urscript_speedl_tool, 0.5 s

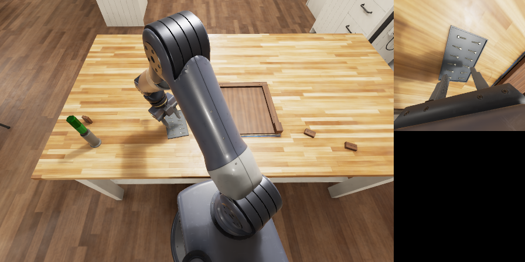R -105 668 453, 30 95 -6, 67 -16 73, 54. Base. Camera 1480, 0 86 51, 100 0 0

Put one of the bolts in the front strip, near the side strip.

speedl(in_tool([-0.007, -0.036, 0.009, -0.51, -0.53, -1.13]), a=5)
rq_move(227)
set_base([0.000, 0.000, 0.000])
